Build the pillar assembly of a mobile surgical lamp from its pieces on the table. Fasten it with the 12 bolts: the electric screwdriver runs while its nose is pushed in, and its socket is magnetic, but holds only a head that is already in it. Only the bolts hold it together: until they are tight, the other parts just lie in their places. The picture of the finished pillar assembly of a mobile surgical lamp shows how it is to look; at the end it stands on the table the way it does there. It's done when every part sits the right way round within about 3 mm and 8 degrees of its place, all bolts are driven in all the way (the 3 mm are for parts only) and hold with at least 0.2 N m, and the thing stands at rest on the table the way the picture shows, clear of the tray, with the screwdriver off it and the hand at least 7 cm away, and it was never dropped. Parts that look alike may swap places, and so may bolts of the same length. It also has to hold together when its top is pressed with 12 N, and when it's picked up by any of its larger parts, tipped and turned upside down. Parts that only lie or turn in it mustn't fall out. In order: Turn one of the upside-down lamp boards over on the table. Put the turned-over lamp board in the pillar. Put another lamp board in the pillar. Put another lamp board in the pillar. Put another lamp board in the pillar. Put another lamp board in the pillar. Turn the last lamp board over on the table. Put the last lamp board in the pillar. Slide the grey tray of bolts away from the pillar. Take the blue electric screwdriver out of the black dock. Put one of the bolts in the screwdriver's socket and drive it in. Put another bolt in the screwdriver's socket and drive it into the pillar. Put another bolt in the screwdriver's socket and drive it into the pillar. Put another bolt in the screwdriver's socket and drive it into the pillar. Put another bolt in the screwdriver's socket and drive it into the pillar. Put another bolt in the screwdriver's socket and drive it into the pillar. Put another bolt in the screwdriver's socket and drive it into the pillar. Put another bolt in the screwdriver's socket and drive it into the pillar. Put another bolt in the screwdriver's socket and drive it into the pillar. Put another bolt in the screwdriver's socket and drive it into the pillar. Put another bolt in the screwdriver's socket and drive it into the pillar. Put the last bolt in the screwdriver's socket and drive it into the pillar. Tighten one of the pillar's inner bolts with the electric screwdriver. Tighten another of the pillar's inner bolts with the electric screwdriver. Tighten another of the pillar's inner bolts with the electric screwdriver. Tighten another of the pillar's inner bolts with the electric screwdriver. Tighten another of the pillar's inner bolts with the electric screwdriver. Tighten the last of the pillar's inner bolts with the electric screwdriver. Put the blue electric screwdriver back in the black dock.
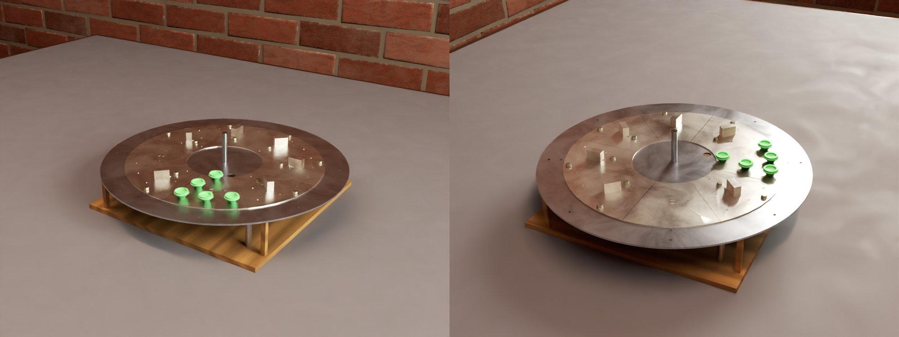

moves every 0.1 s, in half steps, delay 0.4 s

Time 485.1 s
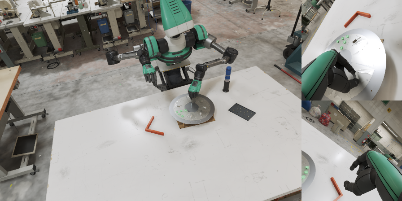C541 R480698514512591460525458413018t515524624i515570625m506543574r490540566l478539560e401691600 L542750534500600500556500583005t515471624i516447625m507455563r490458556l479458551e623714604

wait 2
Le481554505
Lt502489497i501509497
Lt500496499i500504499
L497504500t499501500i500499500
Lt500502500i500497500
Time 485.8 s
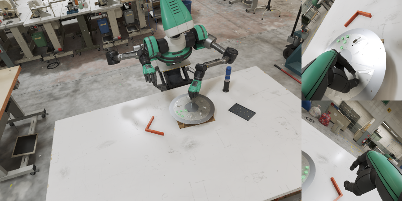C541 R480698514512591460525458413018t515524624i515570625m506543574r490540566l478539560e401691600 L542750534501600500556500583005t515470625i516447626m507455563r490457556l479458551e622718604

Lt500502500i500496500
Lt500502500
Lt500503500i499497501
Lt500504500i499495501
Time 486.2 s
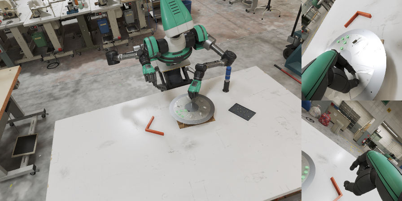C541 R480698514512591460525458413018t515524624i515570625m506543574r490540566l478539560e401691600 L542749533500600500556500583005t515471624i517447625m507455563r490457556l479458551e620721605

Lt500504500i499494501
Lt500504501i499494501
Lt500505501i499493501
Li498488500m500502503r500502504l500501501
L501504502i498488500m500501503r500501503l500502505
Lt501505500i498488500m500501507r500502507l500501504
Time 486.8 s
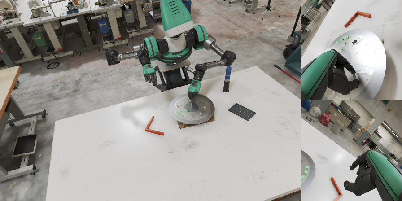C541 R480698514512591460525458413018t515524624i515570625m506543574r490540566l478539560e401691600 L542750533500600500556500583009t514474624i516445625m507455563r490457556l479458551e620721605

L501502502t501507500i499490500r500500504l500501502
L501498502t501507500r500500502l500500502
L501492502t500499500i500498500m499500505r500500504l500501504
L498484501t500491499i501507499m500500503r500501503
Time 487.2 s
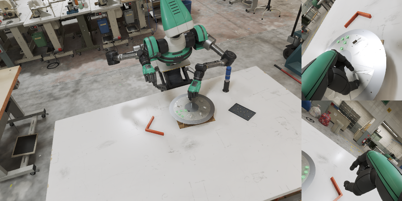C541 R480698514512591460525458413018t515524624i515570625m506543574r490540566l478539560e401691600 L542749533500600500556500583017t515476624i515432625m507456566r490459559l479460554e620721604

L498476501t500486498i502512499m500500499r500500499l501500500
L498472501t501487497i502513498m500500497l501499497
L500472500m500500497r500500497
L502480499t499508502i499495502m500500502r500500502l500500502
